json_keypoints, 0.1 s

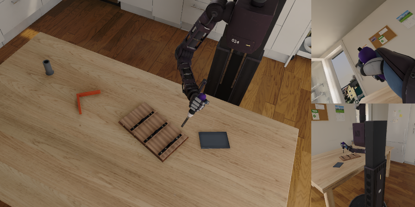R 486 -30 269, 46 88 14, 69 -45 56, 0, tips 30 50 88, 16 28 64, 5 27 63, -7 23 59, -18 24 56. Base. Camera 1260 27 1208, -58 -22 -79, -43 90 6
{"arm": {"points": [431.3, -135.4, 252.1, 479.3, -25.5, 263.0, 493.2, -34.5, 274.3], "thumb": [30.1, 50.4, 87.8], "index": [16.4, 28.0, 63.9], "middle": [4.7, 26.6, 62.7], "ring": [-7.3, 23.2, 58.9], "little": [-17.8, 23.8, 55.6]}, "base": [0.0, 0.0, 0.000]}

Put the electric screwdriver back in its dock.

{"arm": {"points": [430.3, -136.1, 263.0, 478.3, -26.2, 273.8, 492.2, -35.2, 285.1], "thumb": [28.2, 60.9, 81.5], "index": [18.0, 38.0, 41.9], "middle": [3.7, 37.6, 44.7], "ring": [-8.3, 36.2, 41.9], "little": [-17.8, 34.8, 39.7]}, "base": [0.1, -0.1, 0.000]}
